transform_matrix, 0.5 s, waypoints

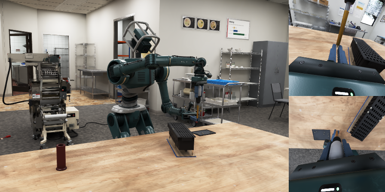R 547 40 283, 0 -1 -100, 0 -100 1, 35. L 541 43 125, 86 -50 2, -50 -86 0, 7. Base. Camera 1454 -1353 502, -70 70 -14, 71 71 2
right matrix: 1.000 0.002 0.002 0.547 0.002 -1.000 -0.009 0.040 0.002 0.009 -1.000 0.283; gripper: 0.035
left matrix: -0.018 -0.503 0.864 0.541 0.012 -0.864 -0.503 0.043 1.000 0.002 0.021 0.125; gripper: 0.007
base: 0.000 0.000 0.000

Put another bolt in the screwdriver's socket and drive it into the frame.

right matrix: 1.000 0.001 -0.001 0.547 0.001 -1.000 -0.005 0.038 -0.001 0.005 -1.000 0.291; gripper: 0.000
left matrix: -0.018 -0.504 0.864 0.541 0.013 -0.864 -0.503 0.043 1.000 0.002 0.022 0.123; gripper: 0.008
